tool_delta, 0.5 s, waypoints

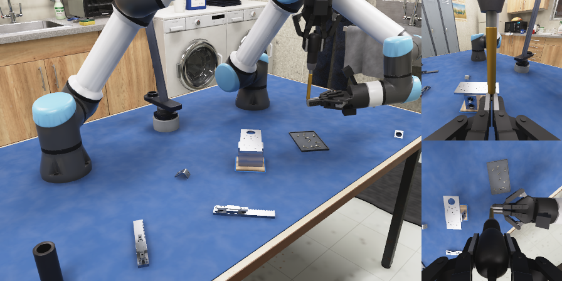R 292 227 1099, 1 100 0, 100 -1 -6, 35. L 315 406 1100, -99 15 6, 6 0 100, 2. Camera 592, -1 44 90, 100 1 0

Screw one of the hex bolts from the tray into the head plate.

R500500502501500500490 L502500500500501500498
